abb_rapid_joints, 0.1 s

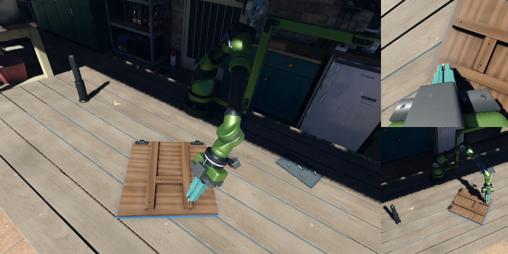R joints -55 44 -22 90 -26 40 63, 468 268 50, 45 -15 -88, -36 -93 -2, 6. Camera 792 431 593, -67 -40 -62, -57 82 8
MoveAbsJ [-54.8,44.1,-22.5,89.8,-25.9,39.8,63.1], vmax, fine, tool0;
g_MoveTo 6.0;

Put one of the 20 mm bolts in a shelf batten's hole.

MoveAbsJ [-54.8,44.3,-22.4,89.8,-25.9,39.6,63.1], vmax, fine, tool0;
g_MoveTo 0.0;
